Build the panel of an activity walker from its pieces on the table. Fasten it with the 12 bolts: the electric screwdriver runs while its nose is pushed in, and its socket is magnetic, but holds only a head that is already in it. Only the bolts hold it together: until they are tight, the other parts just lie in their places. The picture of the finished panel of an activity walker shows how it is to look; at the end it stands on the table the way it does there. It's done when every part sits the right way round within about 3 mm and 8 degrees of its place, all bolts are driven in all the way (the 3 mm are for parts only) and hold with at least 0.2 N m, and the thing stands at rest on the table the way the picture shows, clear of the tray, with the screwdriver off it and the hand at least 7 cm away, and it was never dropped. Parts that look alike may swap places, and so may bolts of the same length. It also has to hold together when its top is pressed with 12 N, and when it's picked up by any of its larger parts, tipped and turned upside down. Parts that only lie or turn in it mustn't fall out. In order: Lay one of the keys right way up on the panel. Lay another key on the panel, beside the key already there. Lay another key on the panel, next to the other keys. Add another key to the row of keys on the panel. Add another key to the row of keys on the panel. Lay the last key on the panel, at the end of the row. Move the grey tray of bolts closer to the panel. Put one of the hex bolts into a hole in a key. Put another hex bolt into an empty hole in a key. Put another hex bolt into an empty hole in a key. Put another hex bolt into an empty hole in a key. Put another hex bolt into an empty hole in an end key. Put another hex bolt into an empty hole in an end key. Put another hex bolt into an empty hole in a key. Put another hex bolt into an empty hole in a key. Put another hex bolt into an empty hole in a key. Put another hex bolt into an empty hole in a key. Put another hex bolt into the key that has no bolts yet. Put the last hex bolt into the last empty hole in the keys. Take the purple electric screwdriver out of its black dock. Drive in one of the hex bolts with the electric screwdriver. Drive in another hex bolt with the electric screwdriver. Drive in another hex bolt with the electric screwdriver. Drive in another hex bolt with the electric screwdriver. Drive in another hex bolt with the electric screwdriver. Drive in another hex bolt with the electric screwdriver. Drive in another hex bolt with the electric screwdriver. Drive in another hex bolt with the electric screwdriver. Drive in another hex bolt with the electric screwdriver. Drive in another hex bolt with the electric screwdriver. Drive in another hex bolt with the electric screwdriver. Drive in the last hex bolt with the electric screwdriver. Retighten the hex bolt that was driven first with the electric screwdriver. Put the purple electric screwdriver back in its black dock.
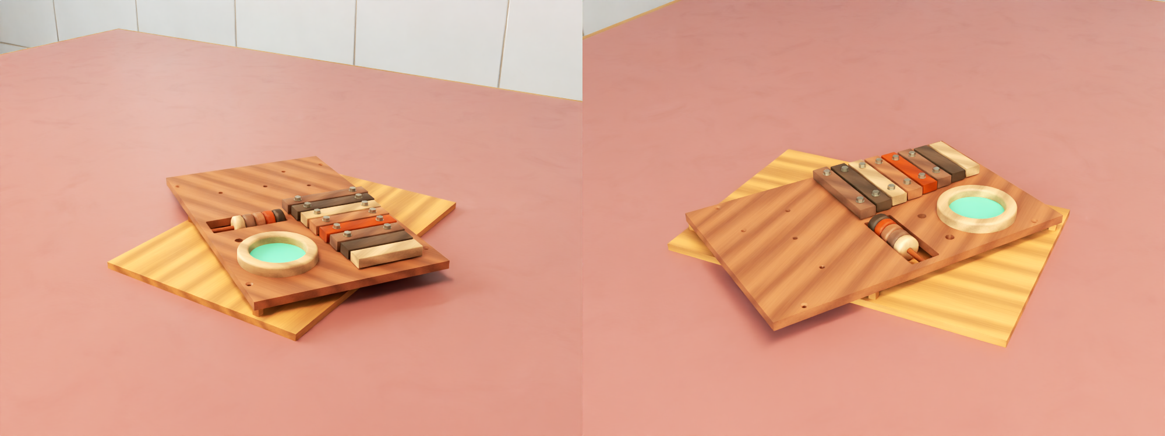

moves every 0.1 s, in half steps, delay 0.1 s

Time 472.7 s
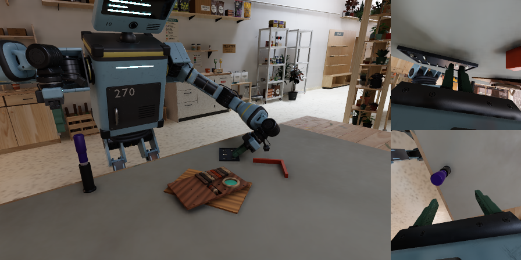C518 R390548419500600500549500413085e314503426 L542613494423564505494500400011e541552550

hold
hold
L500502500500500500489
hold
hold
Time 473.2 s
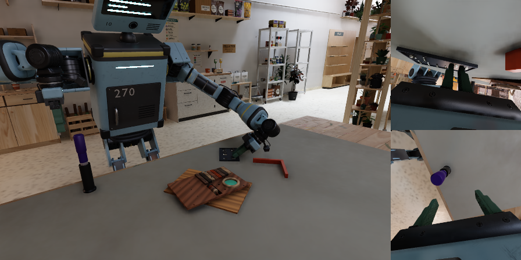C518 R390548419500600500549500413085e314503426 L542613494423564505494500400006e541552550

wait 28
L501500502
L500496500
L496486495499500496500
L493476488500500490500
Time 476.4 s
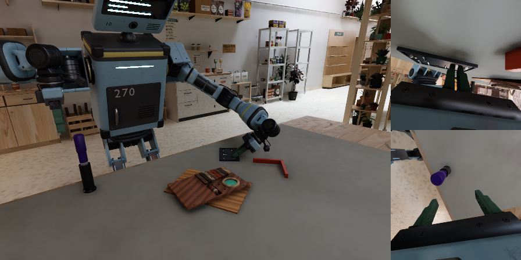C518 R390548419500600500549500413085e314503426 L542612494424564505494500400006e542552551

L487468477499500483500
L479460463499500476500e515478519
L469456448497500467500
L462454436496500460500
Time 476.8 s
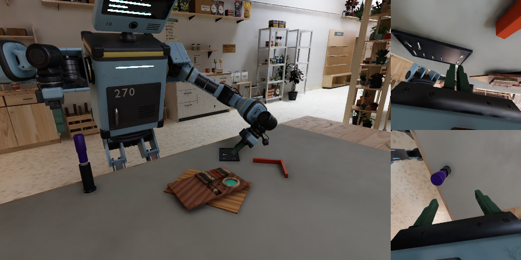C518 R390548419500600500549500413085e314503426 L539605488435576505494501400006e544547554

L457462429496500452500
L456470425496500450500
L454480422496500450500
L455488421495498448500
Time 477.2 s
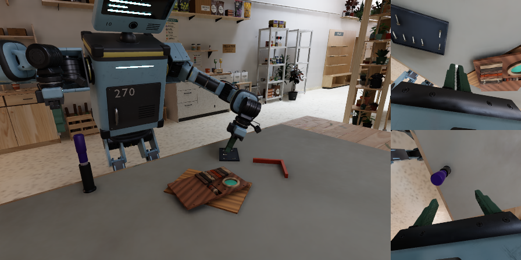C518 R390548419500600500549500413085e314503426 L531598474462592503493500400006e545546549

L456496422496498447500
L456502422496500447500
L456506422496502447500
L456510425496500450500e446496403
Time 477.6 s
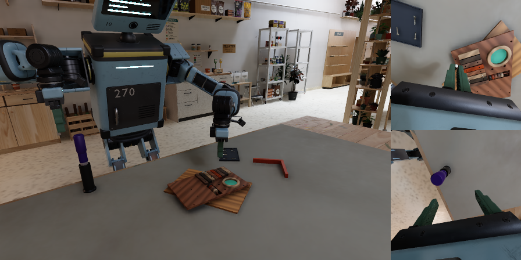C518 R390548419500600500549500413085e314503426 L520597454506600500494500400006e537546526

L457512429496500450500
L459516433496500452500
L467520445497500461500
L474520454498500468500
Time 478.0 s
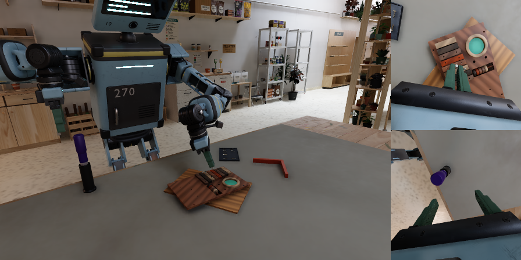C518 R390548419500600500549500413085e314503426 L511600439541591498494500400006e522546507

L485518471498500478500
L489516483499502488500
L495514494
L499510498500500500500
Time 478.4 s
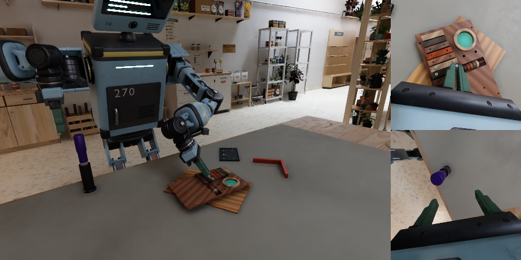C518 R390548419500600500549500413085e314503426 L508603433553585497494500400006e516547502

L500506500
hold
hold
hold
hold
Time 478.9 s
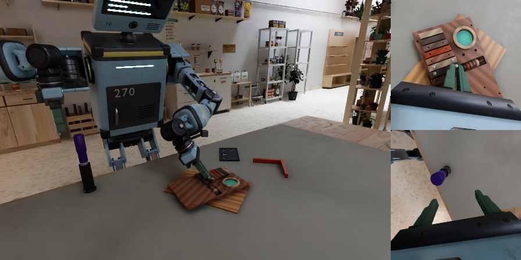C518 R390548419500600500549500413085e314503426 L508604433553585497494500400006e515547502

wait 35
L500502500
hold
L500504500
L500504500
L500504500
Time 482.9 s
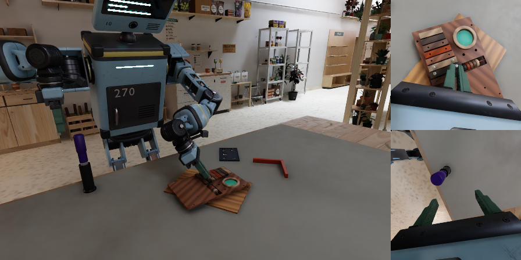C518 R390548419500600500549500413085e314503426 L508605433553585497494500400006e515547502

L500504500
L500504500
L500506500
L500506500
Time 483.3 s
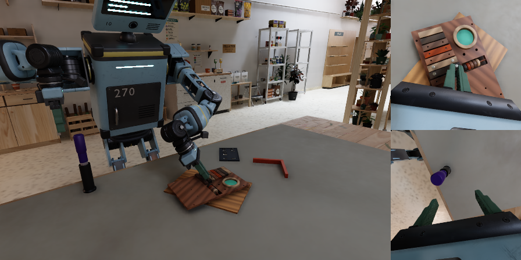C518 R390548419500600500549500413085e314503426 L508606433553585497494500400006e514548502

L500504500
L499502498
hold
hold
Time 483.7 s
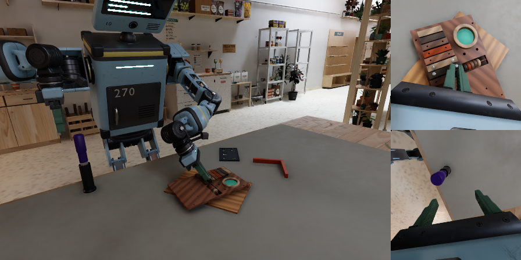C518 R390548419500600500549500413085e314503426 L508607433553585497494500400006e514548502

hold
hold
hold
hold
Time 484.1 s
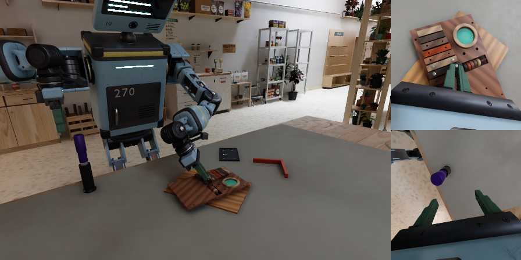C518 R390548419500600500549500413085e314503426 L508607433553585497494500400006e514548502

hold
hold
hold
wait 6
L500500500500500500514
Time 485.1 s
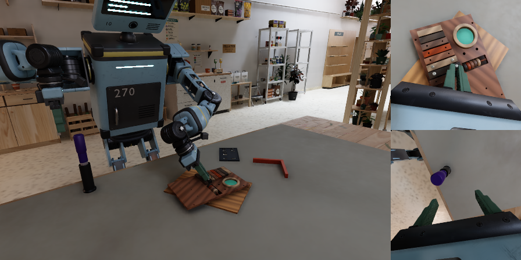C518 R390548419500600500549500413085e314503426 L508607433553585497494500400006e514548502

L500500500500500500506
hold
hold
hold
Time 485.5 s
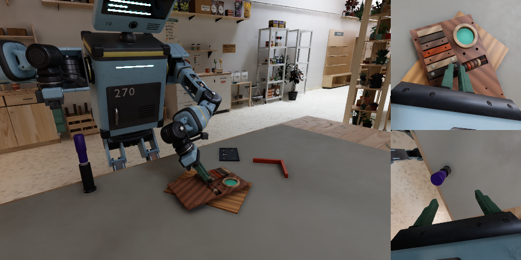C518 R390548419500600500549500413085e314503426 L508607433553585497494500400012e514548502

L500498500
L501496502
L501490502
L501484502
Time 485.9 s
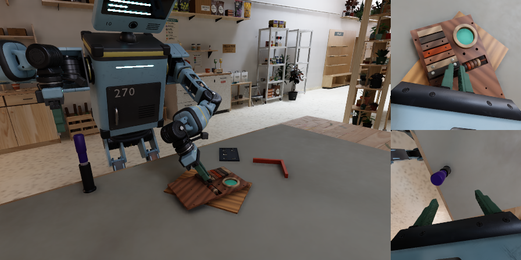C518 R390548419500600500549500413085e314503426 L508606433553585497494500400012e515548502

L506480508501500507500e522488505
L511478517501502514504
L518476529501502520500
L525478541504502528500
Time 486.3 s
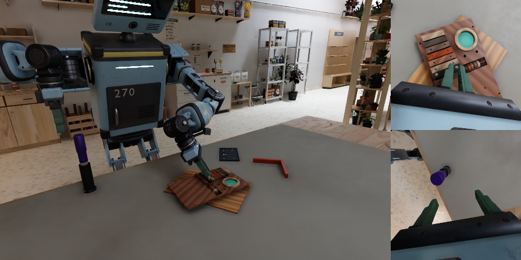C518 R390548419500600500549500413085e314503426 L509601435547588496493500400016e522546506

L535482554506504536500
L540484560505504545500
L542490566504504548500
L543494568506504549500e555492586
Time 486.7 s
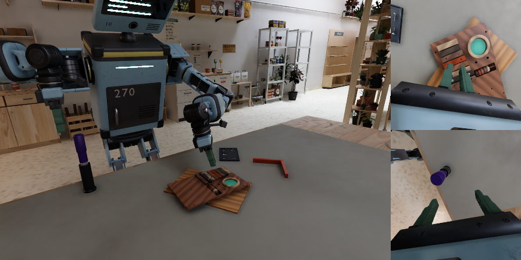C518 R390548419500600500549500413085e314503426 L517597448520598498490500400016e535546523

L543496571506504549500
L545496569507504551500
L545504569508504549500
L543510568508504549500
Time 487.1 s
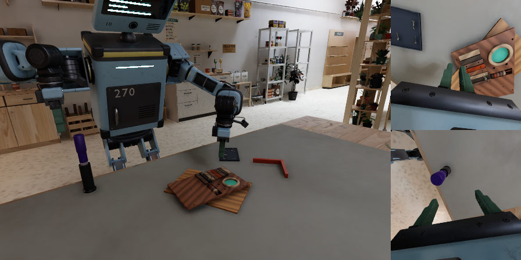C518 R390548419500600500549500413085e314503426 L526596463482598502487500401016e543545540

L543518568508506549500
L542526566509506547500
L541532565509504544500
L537534557508504539500
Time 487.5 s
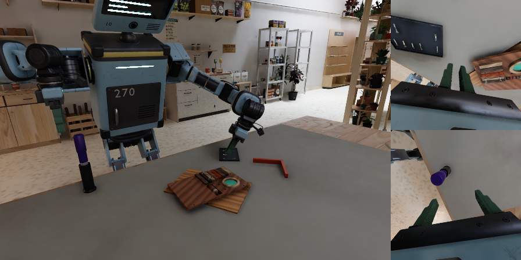C518 R390548419500600500549500413085e314503426 L535601478448585509483500401016e544546547

L529536546506504531500
L522534534506502523500
L512526521504502515500
L506518513502502509500
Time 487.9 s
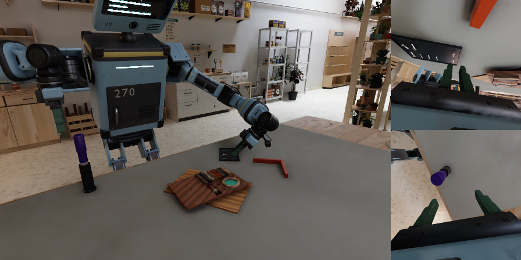C518 R390548419500600500549500413085e314503426 L541608487431571513481500402016e542549544

L502514506
L501510502
hold
hold
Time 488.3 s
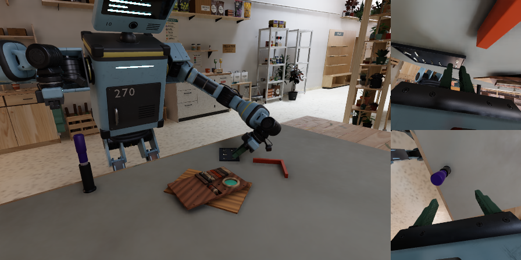C518 R390548419500600500549500413085e314503426 L542611488429569514481500402016e541550543

hold
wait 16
L500500500500498500496
L500500500500494500500
L500502500500490500500
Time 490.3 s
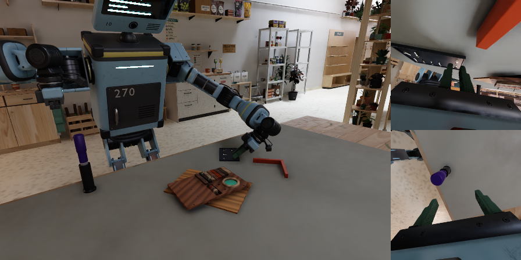C518 R390548419500600500549500413085e314503426 L542611488429569513482500402012e541550544

L500504500500486500500
L503506500500486500500
L500506500
L498506501500498500497
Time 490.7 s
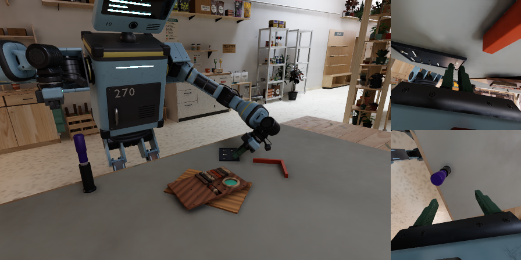C518 R390548419500600500549500413085e314503426 L542612488428569507491500400012e542551547

L500502503
L502500506
L501500504
hold
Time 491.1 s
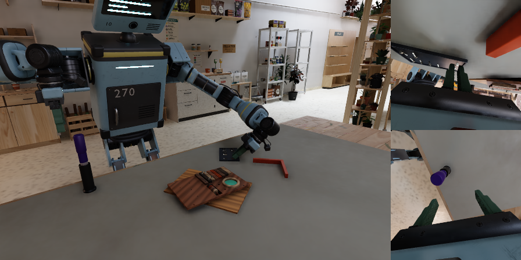C518 R390548419500600500549500413085e314503426 L542612489428569507491500400008e542551548

L500504500
L500506500
L500506500
L500504500
